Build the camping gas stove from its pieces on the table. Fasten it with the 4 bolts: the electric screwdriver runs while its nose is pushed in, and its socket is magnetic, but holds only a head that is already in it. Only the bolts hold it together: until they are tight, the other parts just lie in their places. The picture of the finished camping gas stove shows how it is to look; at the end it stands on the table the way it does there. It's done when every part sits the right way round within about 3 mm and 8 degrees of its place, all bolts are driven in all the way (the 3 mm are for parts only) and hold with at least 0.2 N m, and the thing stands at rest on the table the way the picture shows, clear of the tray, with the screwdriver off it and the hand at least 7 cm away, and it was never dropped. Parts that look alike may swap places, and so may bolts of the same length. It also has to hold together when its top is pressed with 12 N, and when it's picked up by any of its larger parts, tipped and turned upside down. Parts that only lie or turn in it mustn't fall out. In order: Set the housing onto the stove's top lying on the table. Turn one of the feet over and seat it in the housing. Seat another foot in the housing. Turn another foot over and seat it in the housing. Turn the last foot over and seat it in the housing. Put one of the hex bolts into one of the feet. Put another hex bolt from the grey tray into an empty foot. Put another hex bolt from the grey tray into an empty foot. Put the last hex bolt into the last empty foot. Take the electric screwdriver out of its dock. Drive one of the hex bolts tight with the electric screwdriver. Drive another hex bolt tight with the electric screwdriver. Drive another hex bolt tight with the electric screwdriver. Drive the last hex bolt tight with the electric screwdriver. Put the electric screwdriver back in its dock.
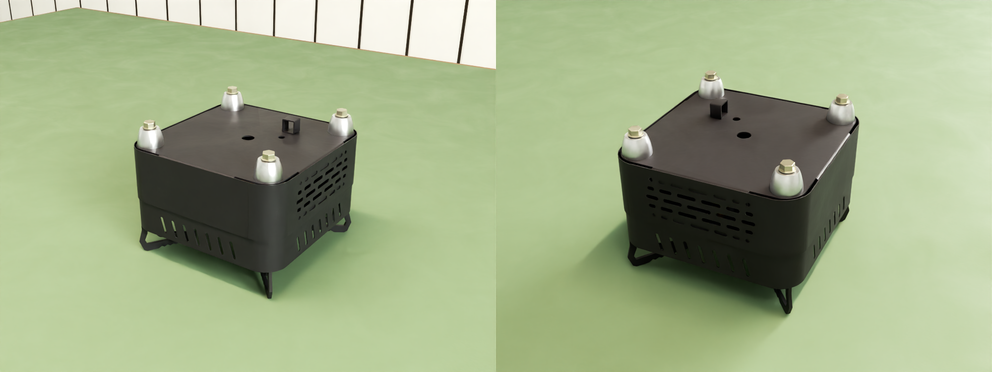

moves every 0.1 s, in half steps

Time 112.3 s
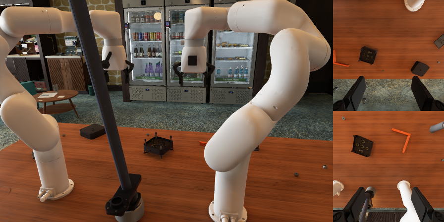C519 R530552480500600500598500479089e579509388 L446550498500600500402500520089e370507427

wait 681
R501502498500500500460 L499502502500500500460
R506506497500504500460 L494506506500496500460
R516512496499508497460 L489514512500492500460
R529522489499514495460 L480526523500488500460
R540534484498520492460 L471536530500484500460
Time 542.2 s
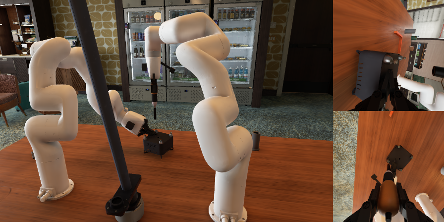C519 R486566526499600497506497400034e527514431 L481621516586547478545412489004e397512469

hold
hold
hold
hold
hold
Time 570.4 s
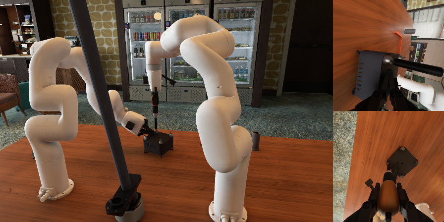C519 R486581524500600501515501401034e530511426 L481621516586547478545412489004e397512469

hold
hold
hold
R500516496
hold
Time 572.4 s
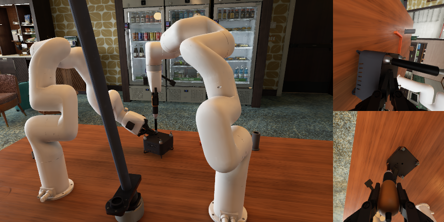C519 R486582524499600501515501401034e530511426 L481621516586547478545412489004e397512469

R500516496
hold
R500516496
R502516497
R502516497
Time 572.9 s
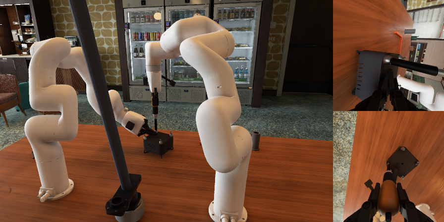C519 R486582524500600501515501401034e530511426 L481621516586547478545412489004e397512469

hold
R502516497
hold
R500516496
hold
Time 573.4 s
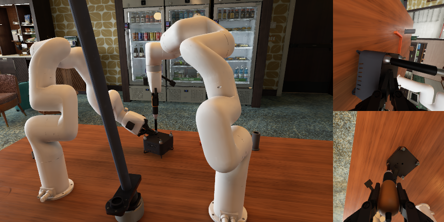C519 R486582524500600501515501401034e530511426 L481621516586547478545412489004e397512469

R500516496
hold
R502516497
hold
hold
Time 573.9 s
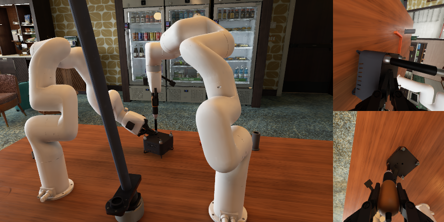C519 R486582524500600501515501401034e530511426 L481621516586547478545412489004e397512469

hold
hold
hold
hold
hold
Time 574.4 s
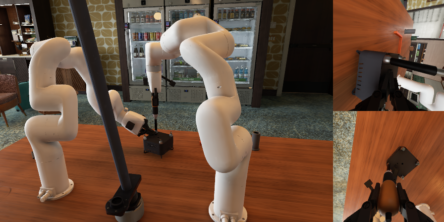C519 R486582524500600501515501401034e530511426 L481621516586547478545412489004e397512469

hold
hold
hold
hold
hold
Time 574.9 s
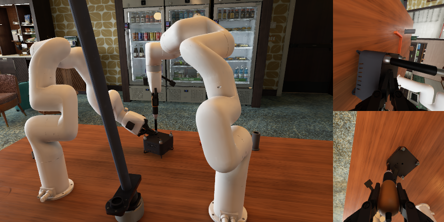C519 R486582524500600501515501401034e530511426 L481621516586547478545412489004e397512469

hold
hold
hold
hold
hold
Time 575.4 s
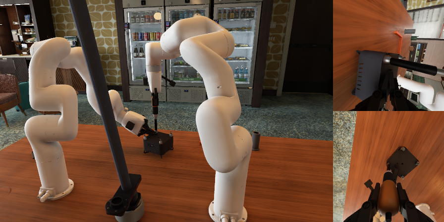C519 R486582524500600501515501401034e530511426 L481621516586547478545412489004e397512469

hold
hold
hold
hold
hold
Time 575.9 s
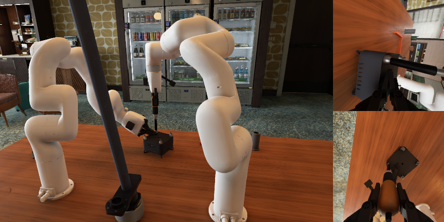C519 R486582524500600501515501401034e530511426 L481621516586547478545412489004e397512469

hold
hold
hold
hold
hold
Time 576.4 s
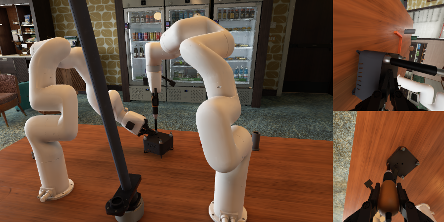C519 R486582524500600501515501401034e530511426 L481621516586547478545412489004e397512469

hold
hold
hold
hold
hold
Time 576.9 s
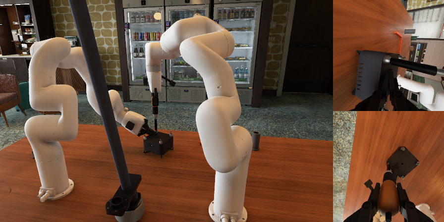C519 R486582524500600501515501401034e530511426 L481621516586547478545412489004e397512469

hold
hold
hold
hold
hold
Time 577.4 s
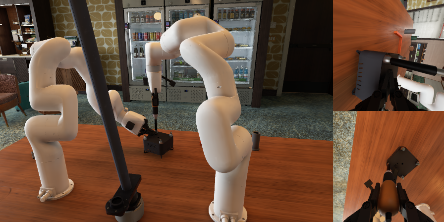C519 R486582524500600501515501401034e530511426 L481621516586547478545412489004e397512469

hold
hold
hold
hold
hold
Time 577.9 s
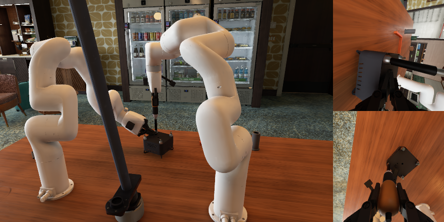C519 R486582524500600501515501401034e530511426 L481621516586547478545412489004e397512469

hold
hold
hold
hold
hold
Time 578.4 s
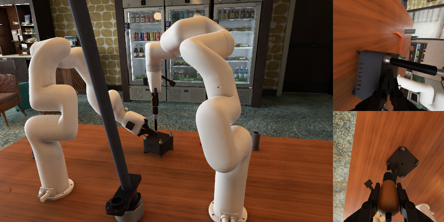C519 R486582524500600501515501401034e530511426 L481621516586547478545412489004e397512469

hold
R502510497
R502500497
R502494497
R502496497
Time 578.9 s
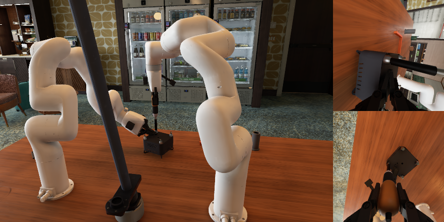C519 R486581523499600501515501401034e530511426 L481621516586547478545412489004e397512469

R502492497
R501486498
R501480498
R504482498497502498500
R508484498499506502500
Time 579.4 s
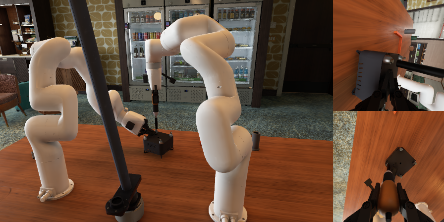C519 R487579523500600499514499401034e530511426 L481621516586547478545412489004e397512469

R516480496499510502500
R527476493497516501500
R535476488496520502500
R546474485496526502500
R554474483494532503500
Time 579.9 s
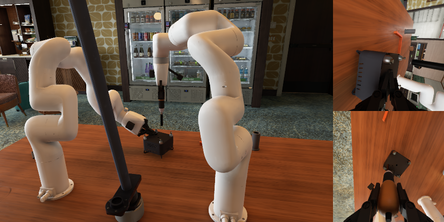C519 R496572520498600497495497400034e535509423 L481621516586547478545412489004e397512469

R555480481492532502500
R551484484493528500500
R539490485495522501500
R529494489497518501500
R522496494497512501500
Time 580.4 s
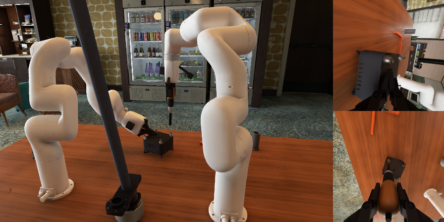C519 R507570516495600493473492404034e542506419 L481621516586547478545412489004e397512469

R511498497
R505500499498502499500
hold
hold
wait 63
R500500500
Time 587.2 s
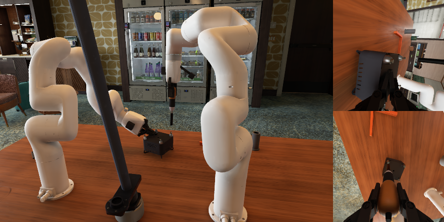C519 R508570516495600492471491405034e542506419 L481621516586547478545412489004e397512469

R500504500
R500508500
R500516500
R498520499
R498524499
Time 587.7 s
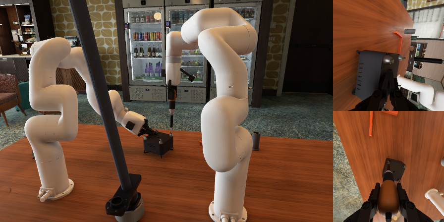C519 R508573516495600491471491405034e542506419 L481621516586547478545412489004e397512469

R497522501500502500500
R497518501
R498510499
R500502500
hold
